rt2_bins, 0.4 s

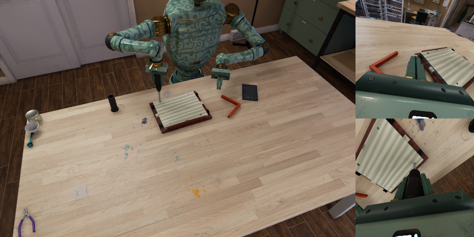R 445 -351 180, 1 -1 -100, -51 -86 0, 33. L 520 -4 107, 84 -49 -25, -50 -87 0, 2. Base. Camera 1466 -570 1030, -64 20 -74, 32 95 -1

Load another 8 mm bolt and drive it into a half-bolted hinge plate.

0 127 128 128 128 128 128 255 128 128 128 128 128 128 255 128 128 128
